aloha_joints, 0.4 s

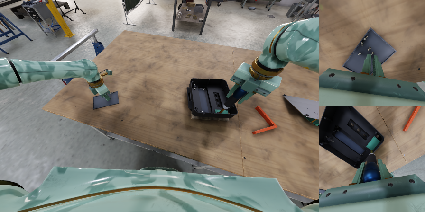R joints 90 63 -75 122 131 -121 -43, 424 -283 202, 0 0 -100, -62 -79 0, 35. L joints 98 49 -117 86 111 -73 -167, 523 332 25, -1 1 -100, -70 -72 0, 7. Torso joints 275. Base. Head 3 58. Camera 160 4 536, 53 2 -85, 5 -100 0
[1.704, 0.856, -2.038, 1.501, 1.931, -1.271, -2.912, 0.07, 1.570, 1.106, -1.307, 2.126, 2.278, -2.110, -0.745, 0.31, 0.275, 0.000, 0.000, 0.000, 0.046, 1.011]

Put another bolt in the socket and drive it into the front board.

[1.680, 0.847, -2.034, 1.484, 1.916, -1.252, -2.921, 0.08, 1.559, 1.106, -1.309, 2.123, 2.267, -2.104, -0.752, 0.23, 0.275, 0.000, 0.000, 0.000, 0.045, 1.010]
